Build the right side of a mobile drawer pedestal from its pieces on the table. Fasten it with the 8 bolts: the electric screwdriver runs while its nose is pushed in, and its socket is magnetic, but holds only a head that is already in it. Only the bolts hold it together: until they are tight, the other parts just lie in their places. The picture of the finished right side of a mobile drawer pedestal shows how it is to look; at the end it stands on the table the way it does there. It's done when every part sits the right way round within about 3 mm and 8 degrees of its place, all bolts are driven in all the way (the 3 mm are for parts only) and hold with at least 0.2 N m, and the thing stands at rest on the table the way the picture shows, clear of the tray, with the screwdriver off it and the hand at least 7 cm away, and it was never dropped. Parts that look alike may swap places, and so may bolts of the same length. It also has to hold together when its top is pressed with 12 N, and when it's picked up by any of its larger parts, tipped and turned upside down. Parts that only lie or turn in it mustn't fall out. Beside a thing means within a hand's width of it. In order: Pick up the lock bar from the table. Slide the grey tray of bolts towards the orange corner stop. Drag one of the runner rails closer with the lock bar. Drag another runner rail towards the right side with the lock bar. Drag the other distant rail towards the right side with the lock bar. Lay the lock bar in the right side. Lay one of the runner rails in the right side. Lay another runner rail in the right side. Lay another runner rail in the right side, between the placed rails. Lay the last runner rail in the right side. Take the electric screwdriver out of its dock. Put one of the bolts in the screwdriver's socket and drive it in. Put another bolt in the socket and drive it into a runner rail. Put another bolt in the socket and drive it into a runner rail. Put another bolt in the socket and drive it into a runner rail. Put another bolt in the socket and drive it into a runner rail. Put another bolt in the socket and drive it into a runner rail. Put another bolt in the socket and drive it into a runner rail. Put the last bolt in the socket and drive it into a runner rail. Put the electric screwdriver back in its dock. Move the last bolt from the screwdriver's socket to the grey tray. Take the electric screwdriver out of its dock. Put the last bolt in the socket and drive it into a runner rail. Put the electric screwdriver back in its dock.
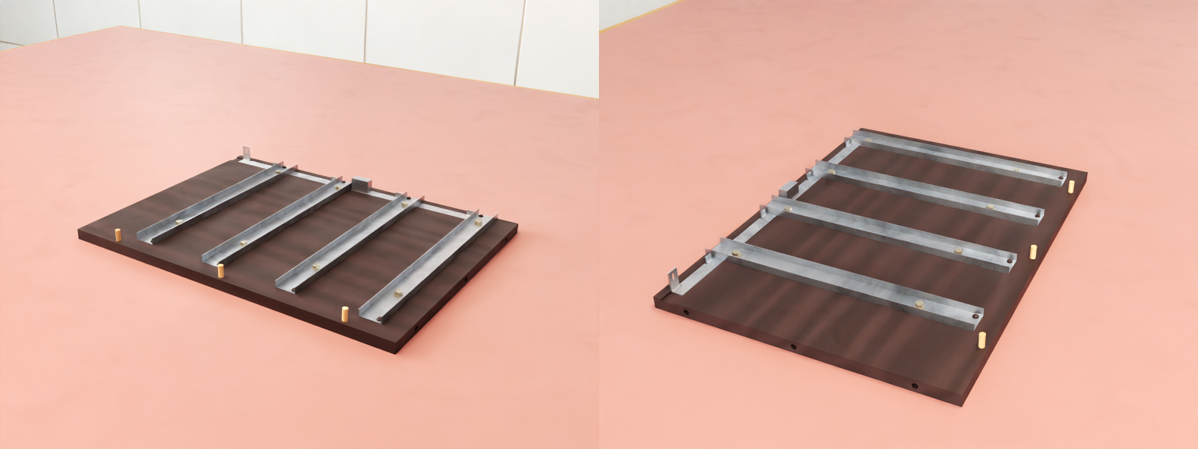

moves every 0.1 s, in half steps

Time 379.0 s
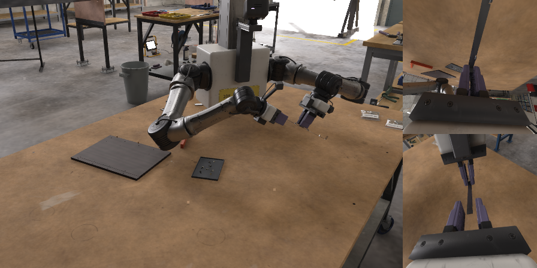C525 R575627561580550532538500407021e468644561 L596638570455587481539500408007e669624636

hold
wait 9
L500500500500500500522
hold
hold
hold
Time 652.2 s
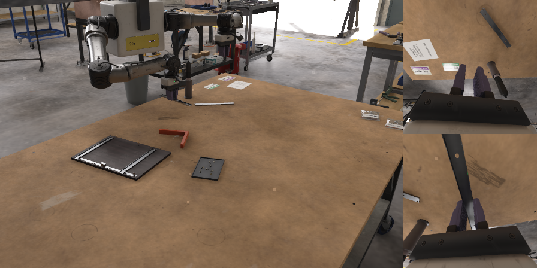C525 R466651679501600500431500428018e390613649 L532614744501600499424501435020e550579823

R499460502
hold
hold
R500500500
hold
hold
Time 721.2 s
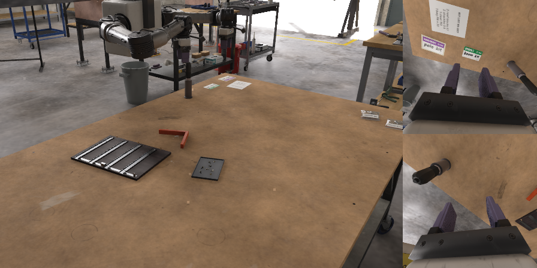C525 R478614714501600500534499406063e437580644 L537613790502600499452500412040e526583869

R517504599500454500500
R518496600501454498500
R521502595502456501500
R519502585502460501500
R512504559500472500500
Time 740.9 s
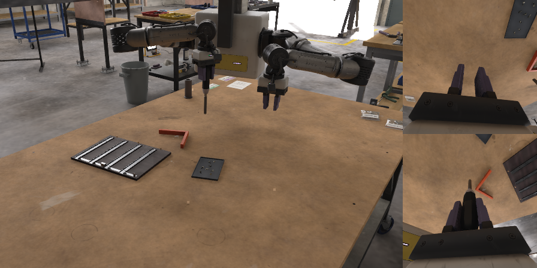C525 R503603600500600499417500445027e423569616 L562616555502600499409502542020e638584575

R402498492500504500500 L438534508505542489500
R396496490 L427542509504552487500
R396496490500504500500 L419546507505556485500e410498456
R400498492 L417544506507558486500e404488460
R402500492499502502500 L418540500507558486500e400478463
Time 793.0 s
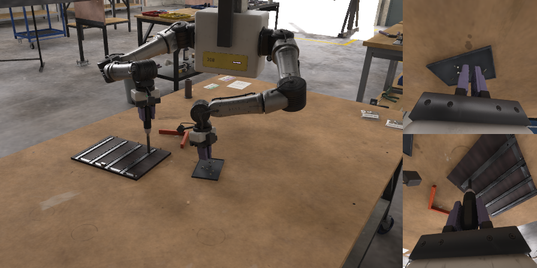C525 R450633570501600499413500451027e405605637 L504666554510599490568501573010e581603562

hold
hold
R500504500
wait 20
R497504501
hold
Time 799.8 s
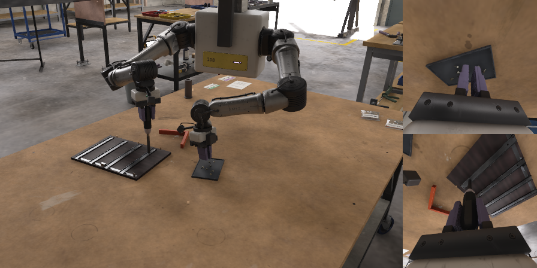C525 R450633570501600499413500451027e409612637 L504666554510599490568501573010e581603562

hold
R502502501
hold
R501502503
R498502504
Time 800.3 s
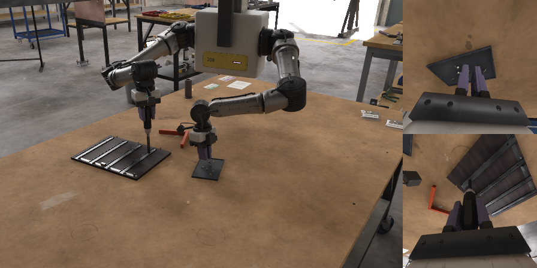C525 R450633570500600499413500451027e409612637 L504666554510599490568501573010e581603562

hold
R496502503
R496504503
hold
R496502500
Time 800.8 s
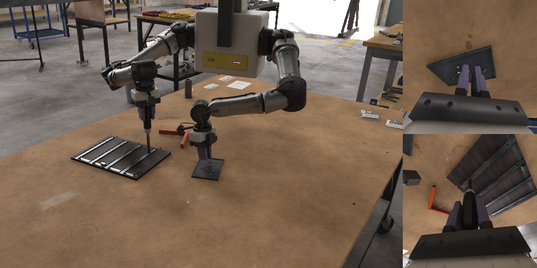C525 R450633571501600498413500451027e409613638 L504666554510599490568501573010e581603562

hold
R496502498
hold
R499502502
hold
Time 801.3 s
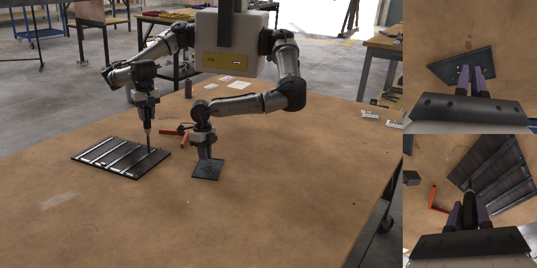C525 R450633570501600499413500451027e409613637 L504666554510599490568501573010e581603562

hold
hold
hold
R497504501
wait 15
R499504502
hold
hold
Re519530498
R497504501
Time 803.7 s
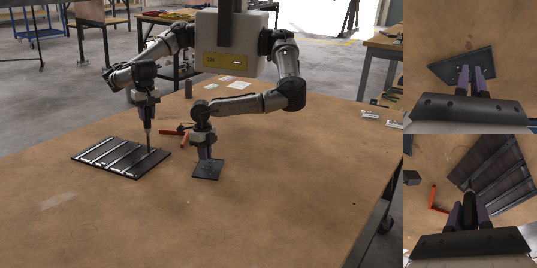C525 R450633570501600498413500451027e410615637 L504666554510599490568501573010e581603562

R496506500
R496502498
hold
R500502500
hold
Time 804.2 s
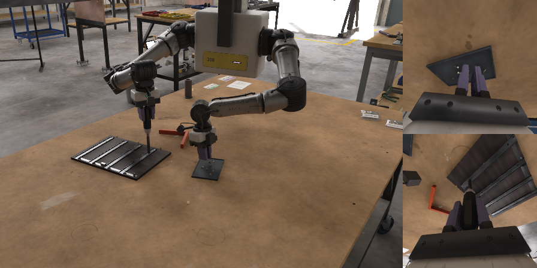C525 R450633570501600499413500451027e412616637 L504666554510599490568501573010e581603562

R501502503
hold
R498502504
hold
R496504505
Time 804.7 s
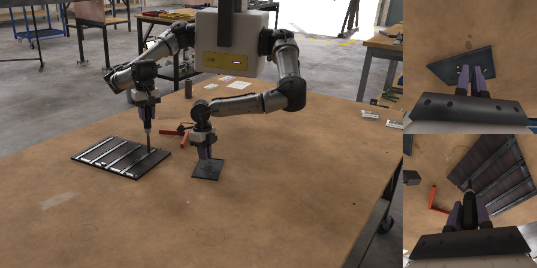C525 R450633571501600498413500451027e411616637 L504666554510599490568501573010e581603562

hold
R495502502
R496502500
hold
R496504498
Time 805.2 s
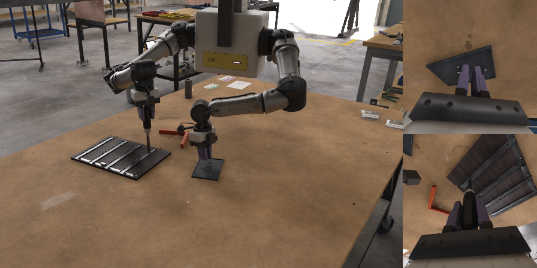C525 R450633571502600498413501451027e411616638 L504666554510599490568501573010e581603562

hold
R499502502
hold
hold
hold
hold
R497502501
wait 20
R496502500
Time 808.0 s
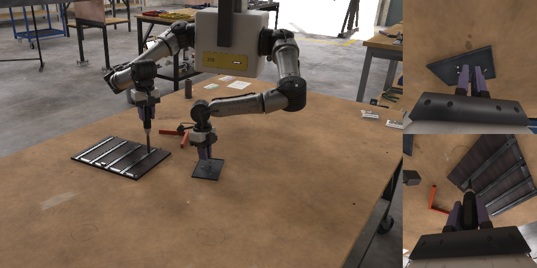C525 R450633570501600498413500451027e411616637 L504666554510599490568501573010e581603562

hold
R498502499
hold
R500502500
R499502502
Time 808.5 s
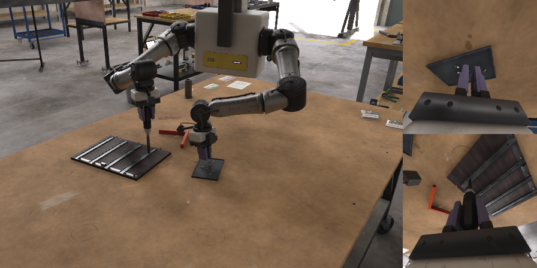C525 R450633570501600499413500451027e411616637 L504666554510599490568501573010e581603562

R498502504
hold
R496502505
hold
hold
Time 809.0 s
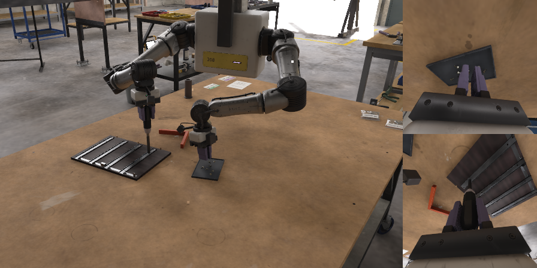C525 R450633571501600498413500451027e411617638 L504666554510599490568501573010e581603562

R495504502
R494502499
hold
R496502498
R498502499
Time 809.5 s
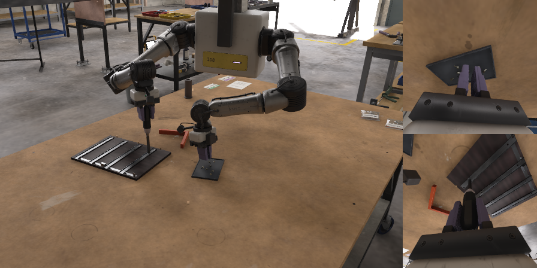C525 R450633570502600498413501451027e411616638 L504666554510599490568501573010e581603562

R499502502
hold
hold
hold
hold
hold
R497504501
hold
hold
hold
hold
hold
R497502501
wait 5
R497500501
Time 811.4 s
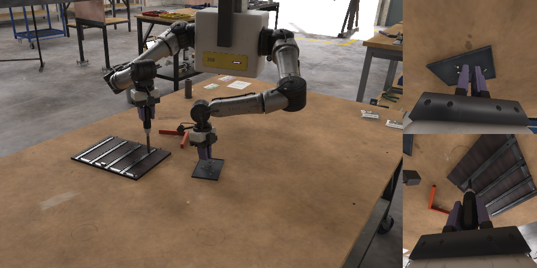C525 R450633570501600498413500451027e411616638 L504666554510599490568501573010e581603562

hold
hold
hold
hold
hold
Re515522496
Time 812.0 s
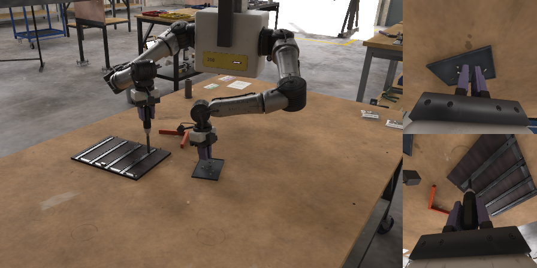C525 R450633570501600498413500451027e411616638 L504666554510599490568501573010e581603562

hold
R499502502
hold
hold
hold
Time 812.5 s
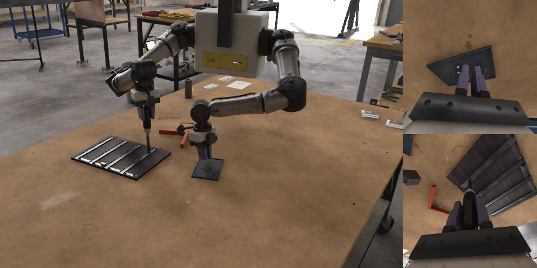C525 R450633571501600498413500451027e413619637 L504666554510599490568501573010e581603562

hold
hold
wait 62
R499500502e494488499
R499498502
R500498500e492480498
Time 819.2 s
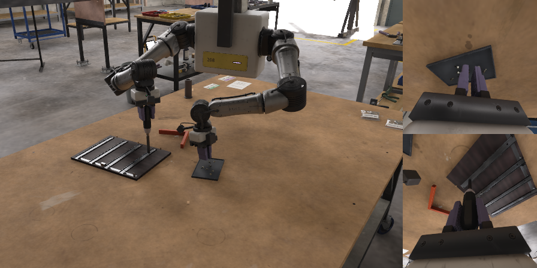C525 R450633571501600498413500451027e412618637 L504666554510599490568501573010e581603562

R500496500
Re491480496
R501496498e490480497
hold
R502494496e494480495
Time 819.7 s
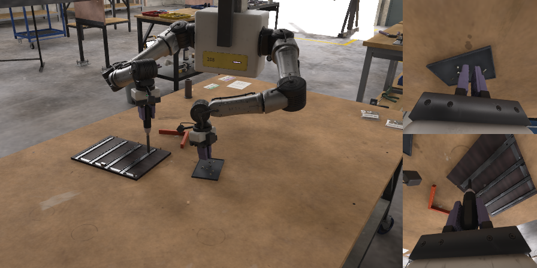C525 R450633570500600499413500451027e410614637 L504666554509599490568501573010e581603562

R503496499
Re492484498
R500496500
hold
hold
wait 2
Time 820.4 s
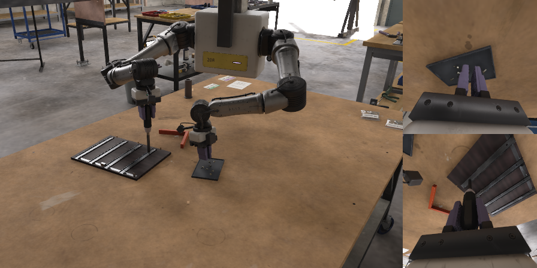C525 R450632570500600499413499451027e409611637 L504666554510599490568501573010e581603562

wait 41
R501496498
R501490498e497486496
R502482496
R501476494502500501500e495472491
R503482495
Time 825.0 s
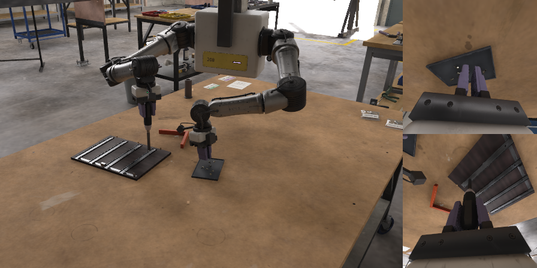C525 R451629569500600499413499451027e408608635 L504666554510599490568501573010e581603562

hold
hold
R500498500
hold
hold
hold
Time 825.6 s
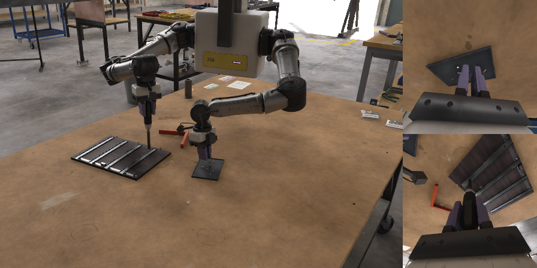C525 R451628569500600500413500451027e408606635 L504666554510599490568501573010e581603562

hold
hold
hold
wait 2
R497506501e493494505
R496514505e489492510
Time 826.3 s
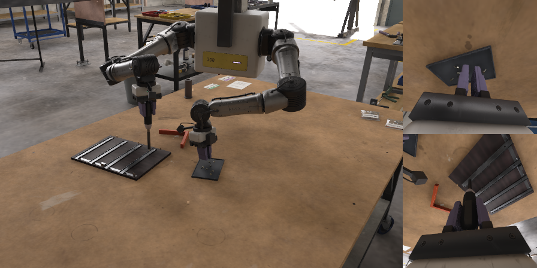C525 R451629569500600500413500451027e408606635 L504666554510599490568501573010e581603562

R495516506e489490510
R498512504
R500508500e492488503
R501506498
R500504500e493484501
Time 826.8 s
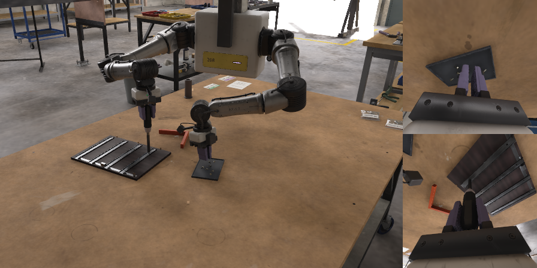C525 R450632570500600500413499451027e406604636 L504666554510599490568501573010e581604562

R500504500
Re495488502
hold
hold
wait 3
R500500500
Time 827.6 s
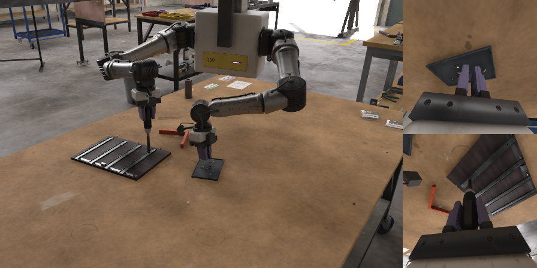C525 R450633570500600500413500451027e405602637 L504666554510599490568501573010e581603562

R501502498
R501504498
hold
R500504500
R500506500
R500508500
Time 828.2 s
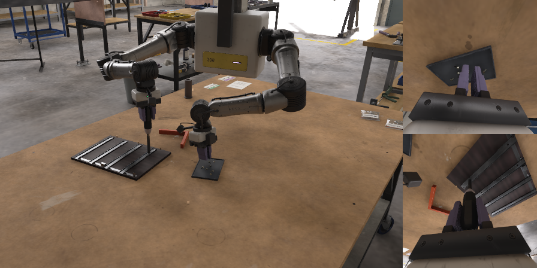C525 R451633570500600500413500451027e405602636 L504666554510599490568501573010e581603562

hold
hold
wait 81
R499506502
R499508502
hold
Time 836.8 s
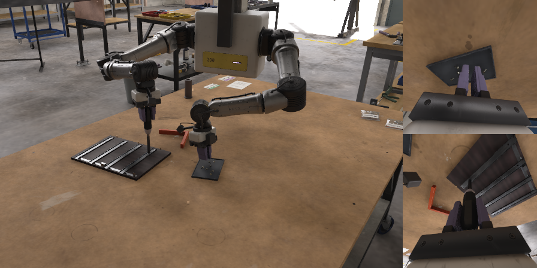C525 R451634570500600500413500451027e405602637 L504666554510599490568501573010e581603562

R500508500
R500510500
hold
hold
hold
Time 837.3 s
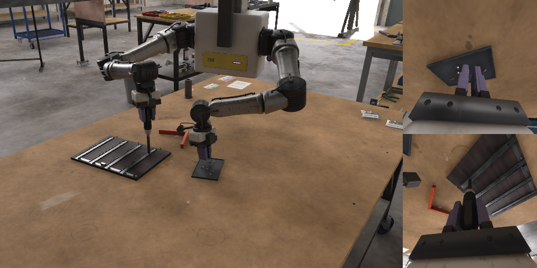C525 R451634570500600500413500451027e405602637 L504666554510599490568501573010e581603562

hold
hold
hold
hold
hold
